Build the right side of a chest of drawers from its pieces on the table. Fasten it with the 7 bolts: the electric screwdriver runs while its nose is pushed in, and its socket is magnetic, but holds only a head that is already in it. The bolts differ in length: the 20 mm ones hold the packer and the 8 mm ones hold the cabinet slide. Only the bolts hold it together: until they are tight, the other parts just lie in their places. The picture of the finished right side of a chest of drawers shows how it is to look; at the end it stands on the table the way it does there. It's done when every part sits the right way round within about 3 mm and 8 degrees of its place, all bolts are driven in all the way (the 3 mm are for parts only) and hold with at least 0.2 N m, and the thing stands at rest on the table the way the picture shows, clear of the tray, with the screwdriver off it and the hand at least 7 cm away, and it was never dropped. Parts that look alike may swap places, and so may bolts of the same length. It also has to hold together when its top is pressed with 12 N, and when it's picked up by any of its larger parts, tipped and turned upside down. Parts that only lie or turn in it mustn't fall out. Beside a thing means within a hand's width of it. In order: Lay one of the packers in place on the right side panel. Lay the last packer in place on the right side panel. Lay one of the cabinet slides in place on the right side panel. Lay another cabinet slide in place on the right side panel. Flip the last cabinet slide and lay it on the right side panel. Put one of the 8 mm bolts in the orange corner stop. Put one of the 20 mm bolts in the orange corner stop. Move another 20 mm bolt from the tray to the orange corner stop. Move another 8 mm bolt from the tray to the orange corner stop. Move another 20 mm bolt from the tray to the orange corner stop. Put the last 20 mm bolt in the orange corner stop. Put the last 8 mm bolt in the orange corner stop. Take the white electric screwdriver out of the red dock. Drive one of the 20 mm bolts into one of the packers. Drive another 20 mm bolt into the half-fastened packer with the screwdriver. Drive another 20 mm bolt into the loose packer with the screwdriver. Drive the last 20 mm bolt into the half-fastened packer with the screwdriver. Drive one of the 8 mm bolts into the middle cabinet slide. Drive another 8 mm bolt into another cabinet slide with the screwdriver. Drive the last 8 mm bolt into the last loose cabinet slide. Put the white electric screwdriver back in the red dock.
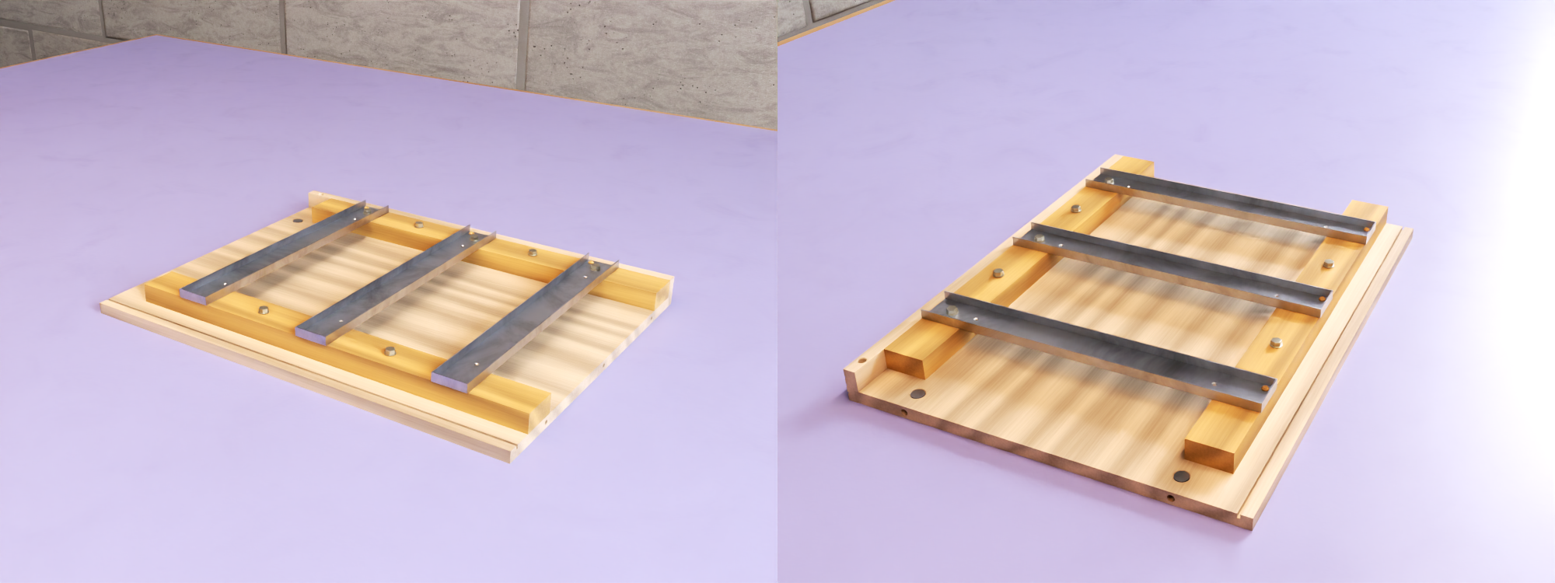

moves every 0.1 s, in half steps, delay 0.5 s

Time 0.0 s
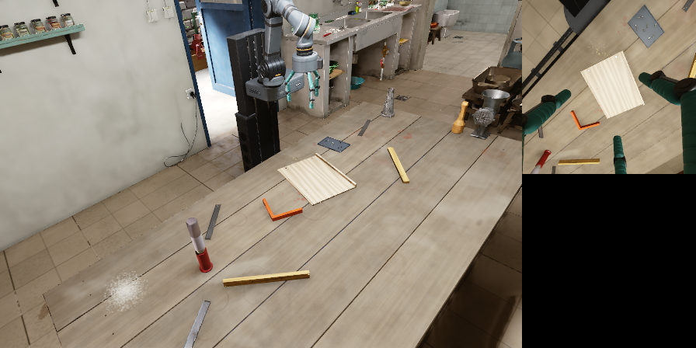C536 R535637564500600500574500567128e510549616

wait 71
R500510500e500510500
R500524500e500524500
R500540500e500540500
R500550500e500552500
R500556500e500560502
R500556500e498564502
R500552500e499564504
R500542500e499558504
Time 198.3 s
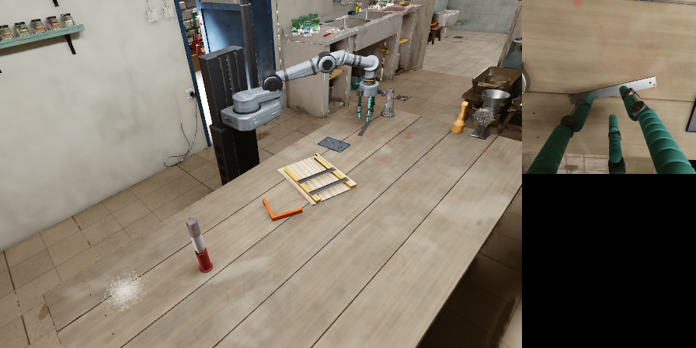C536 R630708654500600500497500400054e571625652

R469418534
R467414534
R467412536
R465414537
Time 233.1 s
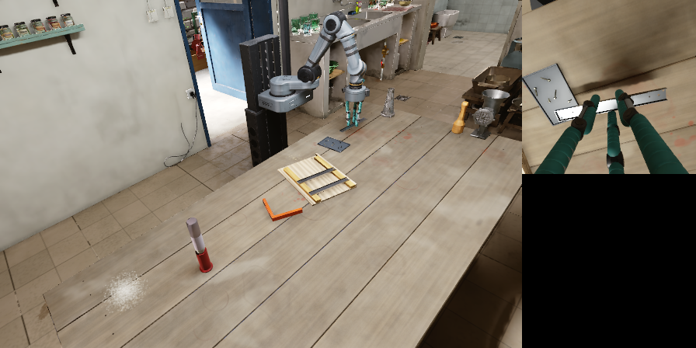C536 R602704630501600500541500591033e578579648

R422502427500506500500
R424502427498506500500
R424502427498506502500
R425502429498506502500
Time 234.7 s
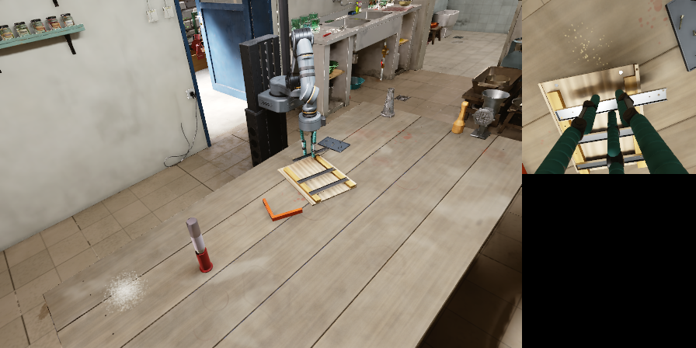C536 R538706569500600500556499583033e537584605

R500520500
R500516500
R500510500
R500504500
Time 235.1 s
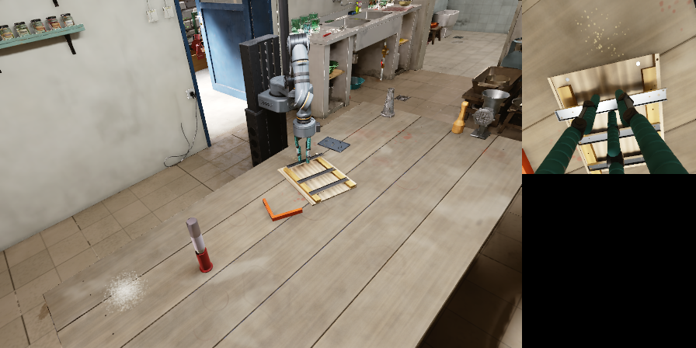C536 R532710564500600500557500582033e532588599

hold
hold
hold
hold
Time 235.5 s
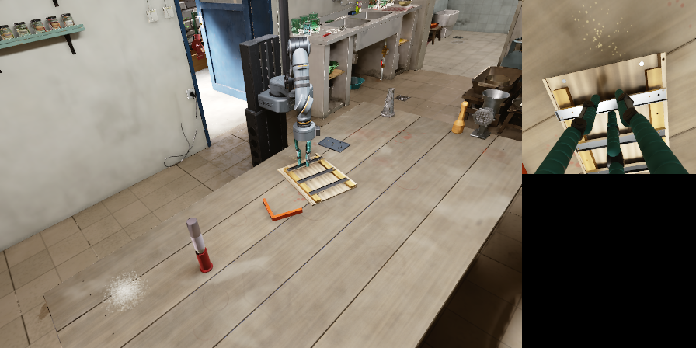C536 R532714564500600500557500582033e532591596

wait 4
R500502500502500500500
R498504500
R498506500
R500506500
R500506500
R502504500
R500504500
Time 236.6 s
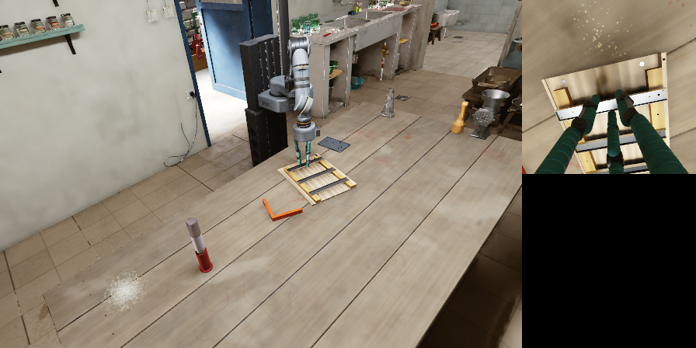C536 R532715564500600500557500582033e532591595

R500504500
R500504500
R500498500
hold
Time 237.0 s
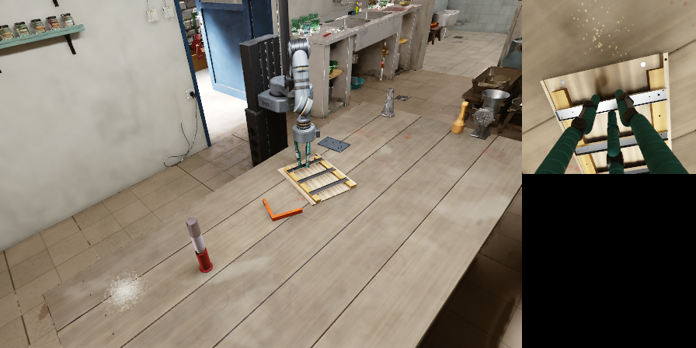C536 R532716564500600501557499582033e532592595

hold
hold
hold
hold
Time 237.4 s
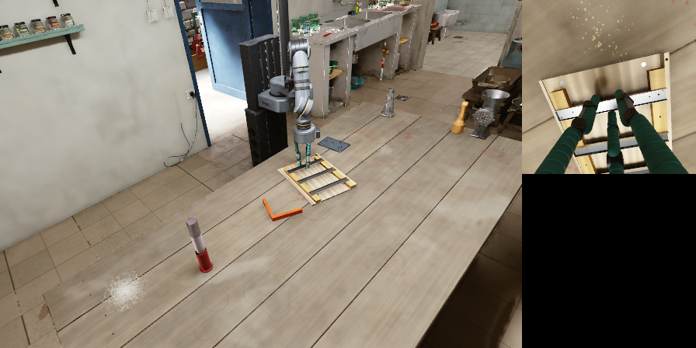C536 R532716564500600500557499582033e532592594

hold
hold
R500500500500500500514
R500500500500500500511
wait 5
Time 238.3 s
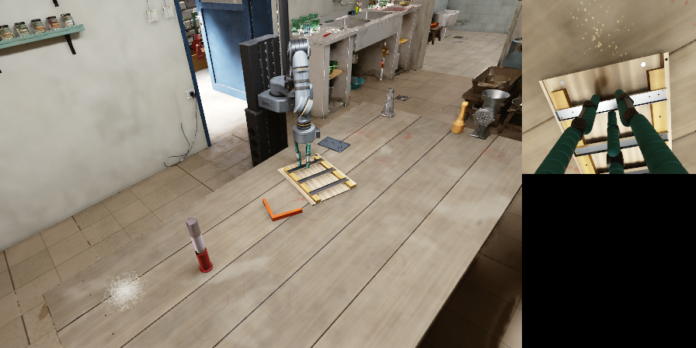C536 R532716564500600500557499582036e532592595

hold
hold
hold
hold
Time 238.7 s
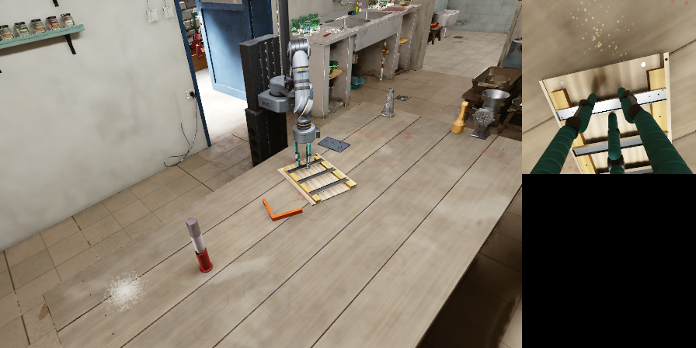C536 R532716564500600500557499582045e532592595

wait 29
R500494500
R500490500
R500484500
R500476500
R500470502
R500468500
R500474500
R500480500
R500488500
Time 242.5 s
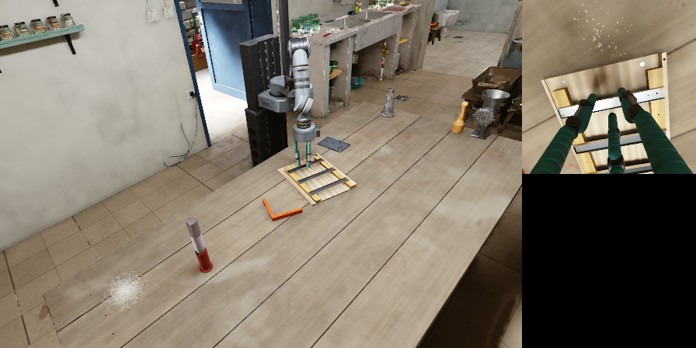C536 R532714564500600500557499582045e532590597

R500494500
hold
hold
hold
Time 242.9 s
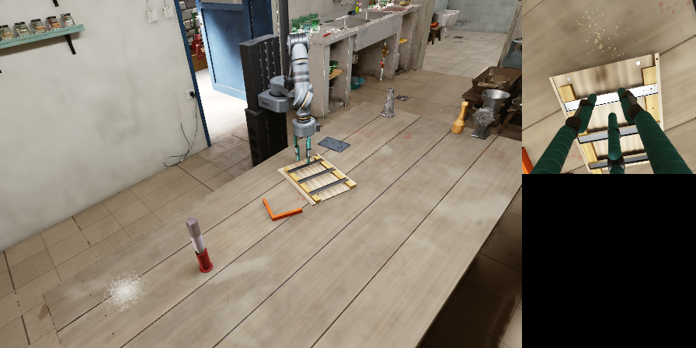C536 R532707564500600500557499582045e532587601

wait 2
B500498500
B500491500
B500480500
B500468500
B500457500
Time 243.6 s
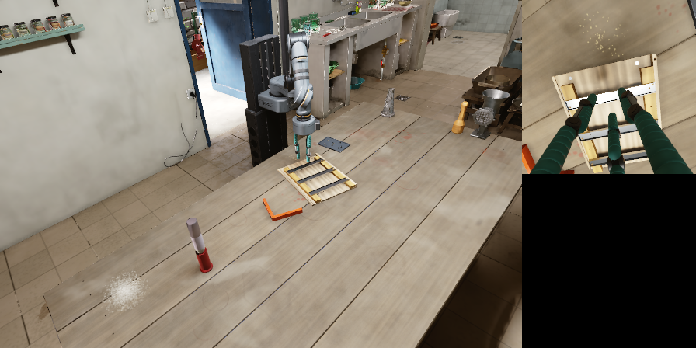C536 R532706564500600500557499582045e532586601

B500449500
B500442500
B499438500
B499435500
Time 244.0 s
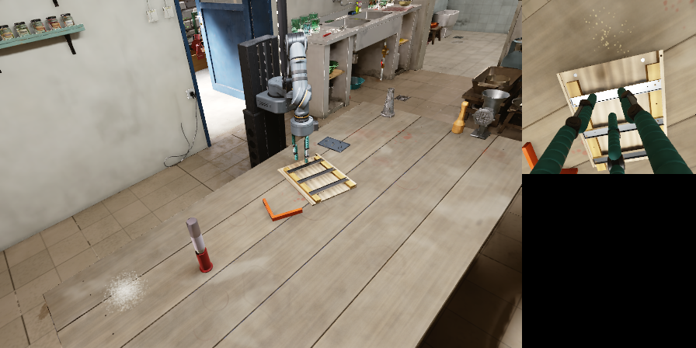C536 R527706559500600500557500582045e526586596

B501435500
B501436500
B499439500
B499444500
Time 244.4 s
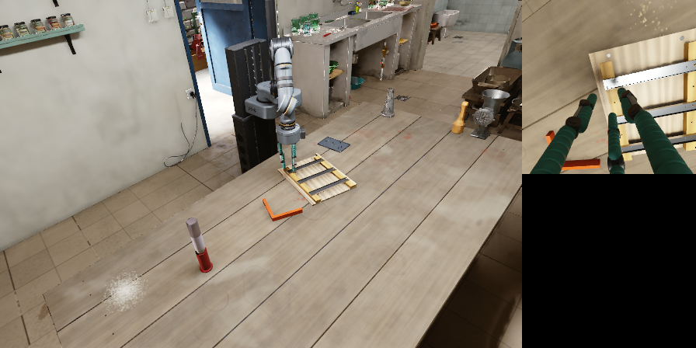C536 R508706543500600500557500582045e508586579

B500452500
B500461500
B500471500
B500482500
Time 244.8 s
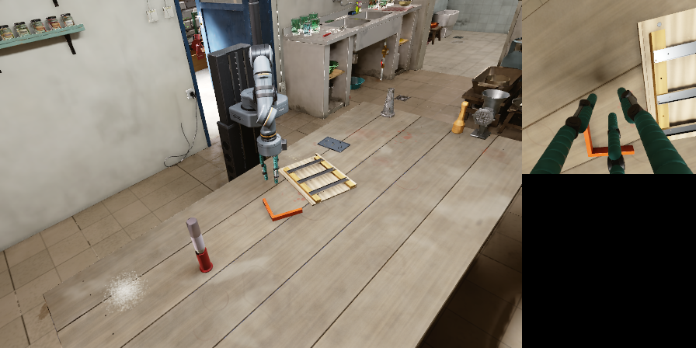C536 R487706523500600501557499582045e487586560

B500493500
hold
hold
R500500500
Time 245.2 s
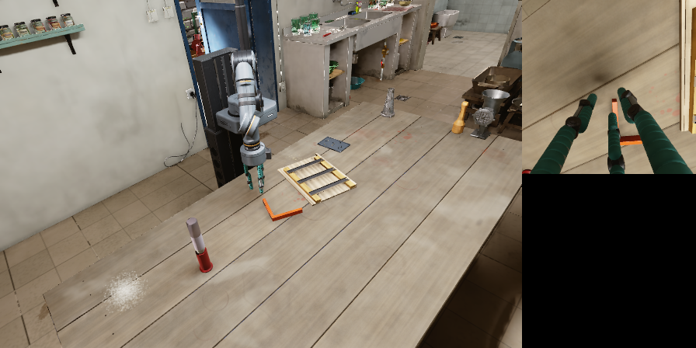C536 R474706511501600501557499582045e473586548

hold
hold
hold
hold
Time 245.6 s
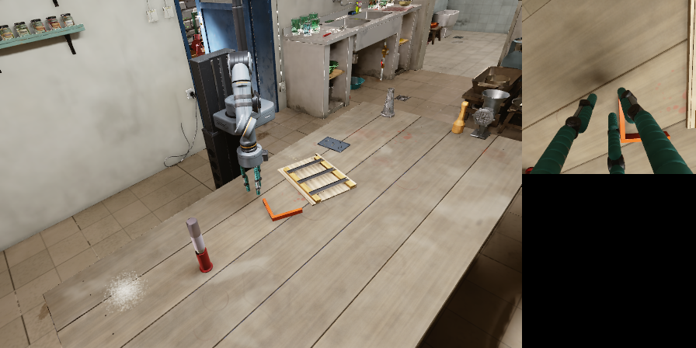C536 R473706511500600500557499582045e472586547

hold
hold
hold
R500500500500500500540
R500500502500500500540
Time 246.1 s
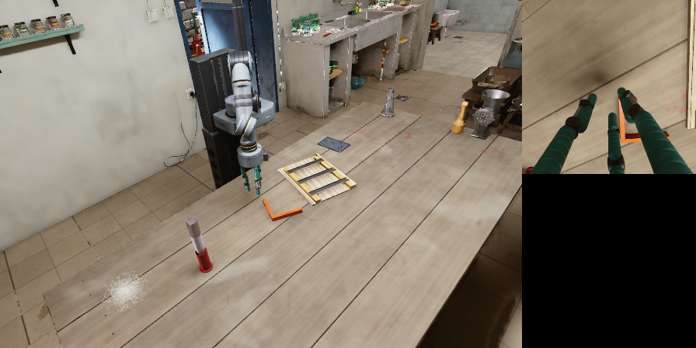C536 R473706510500600500557499582045e472586547

R503500503500498500540
R511500512500494500540
R523502521500488500540
R539502536500480500540
R551502552500474500540
R561502564500468500533
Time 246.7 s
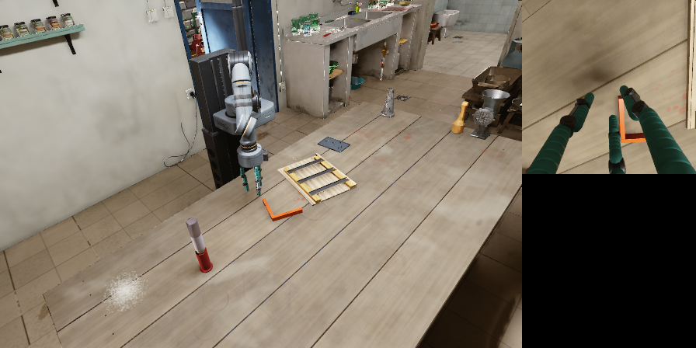C536 R473706511500600500557499582064e472586547

R569502569500466500500
R571504570500464500500
R569504571502464500500
R569504571502464500500
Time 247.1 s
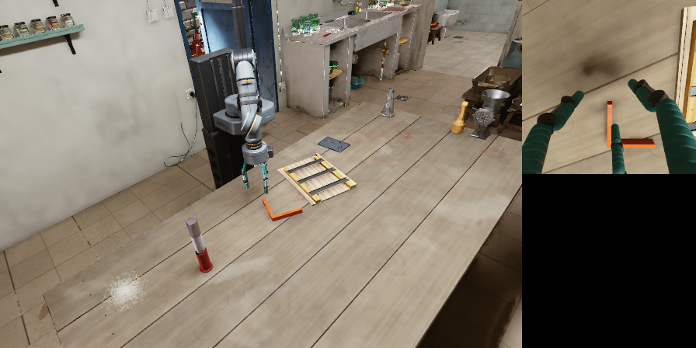C536 R481707518500600500545499590100e478584551

R569504571502464500500
R571504572500464500500
R571504572500464500500
R571504572502464500500
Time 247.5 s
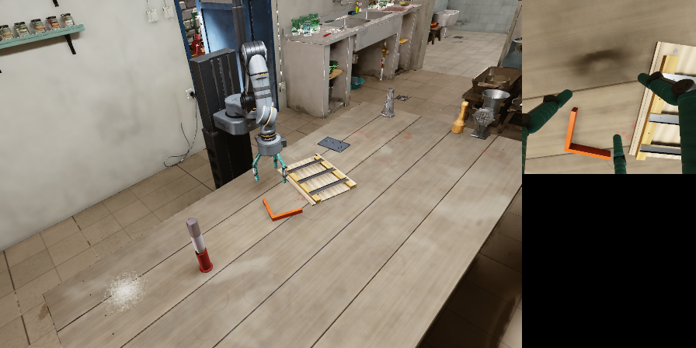C536 R496707533500600500519500598124e488581560

R570504573502464500500
R570504573502464500500
R571504572502464498500
R573504570502464498500
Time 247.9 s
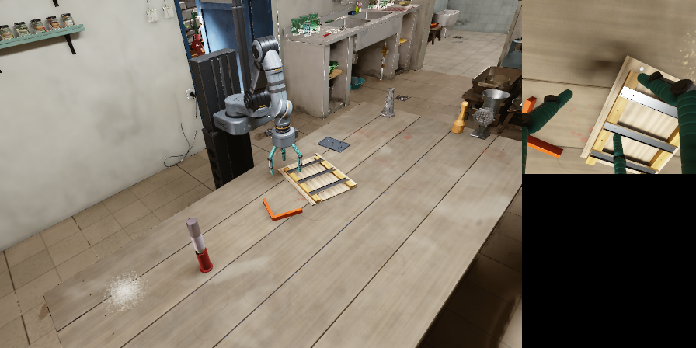C536 R512708549500600500491500600124e500580569

R571504570500462500500
R571502572500464500500
R571502572502464498500
R573502570502464498500
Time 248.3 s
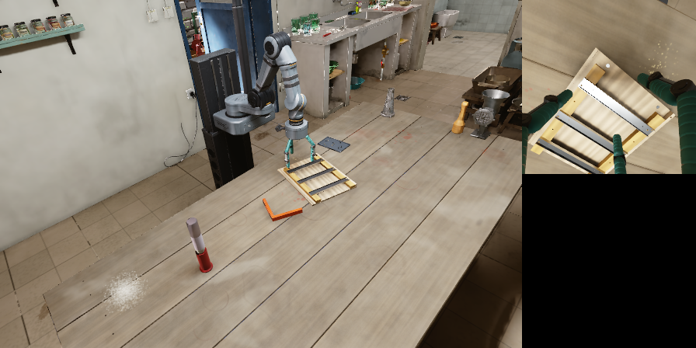C536 R527709565500600500465500594124e512580580

R573502570502464500500
R571502572502464500500
R570504573502464498500
R569506571500462498500
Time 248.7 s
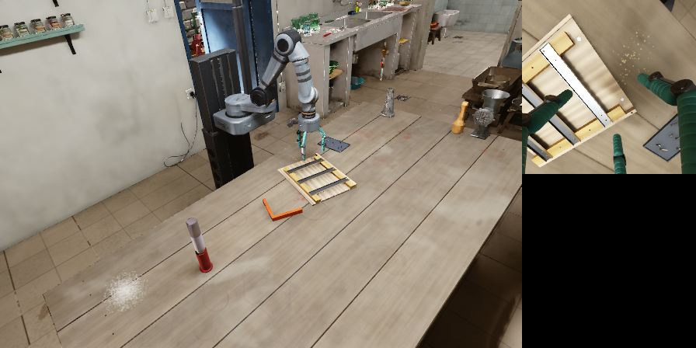C536 R543710580500600500440500580124e523581591

R571506570500464498500
R570504566502466500500
R563504562502468500500
R553502552502474498500
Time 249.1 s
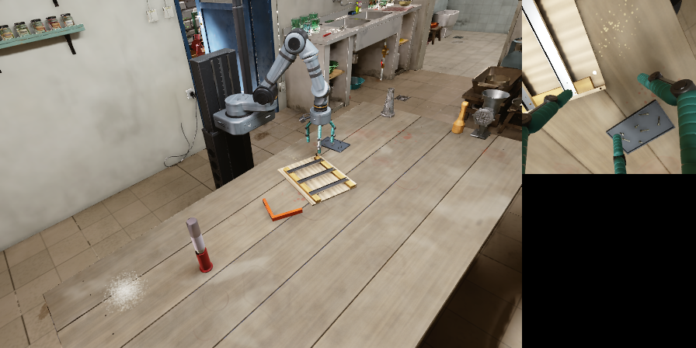C536 R559710596499600500421499561124e532584603

R537502539502480498500
R522502524500488498500
R512500510
hold
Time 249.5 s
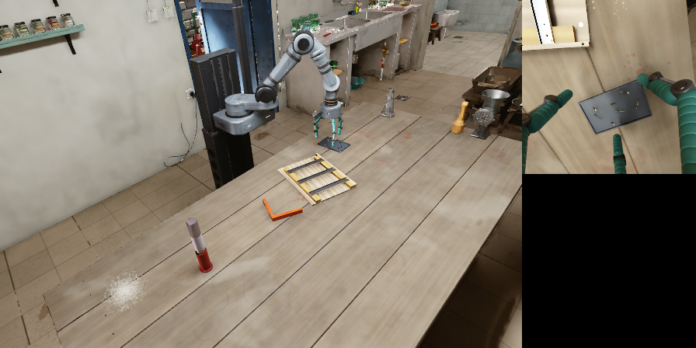C536 R573711610499600500407499538124e541589613

R500500500502500500500
hold
R500500500
hold
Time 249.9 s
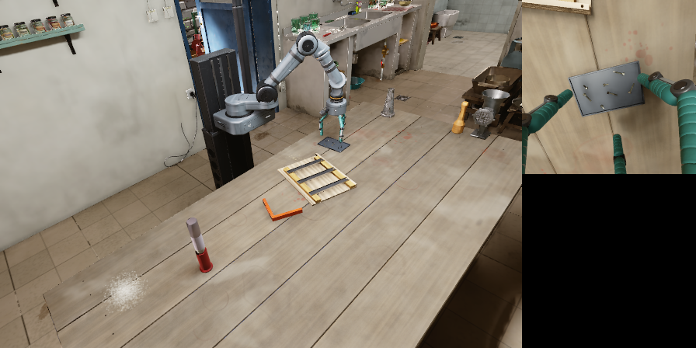C536 R579712616500600500404500528124e544591617

hold
hold
hold
hold
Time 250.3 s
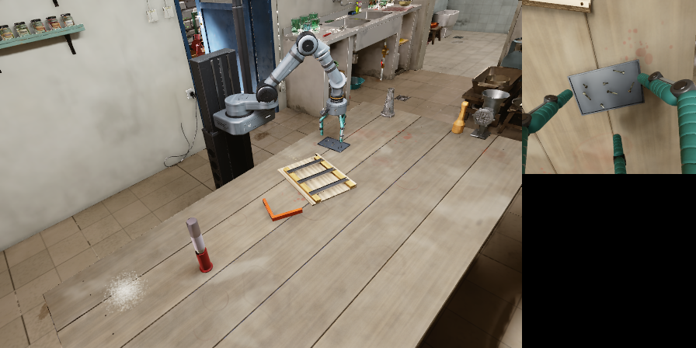C536 R579712616500600500404500528124e544591617

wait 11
R500500500500500500460
R500500500500502500460
R500500498500506500460
R501500494500514500460
R504500491500524500460
R506498488500534500460
R505498485500540500460
R504498483500544500460
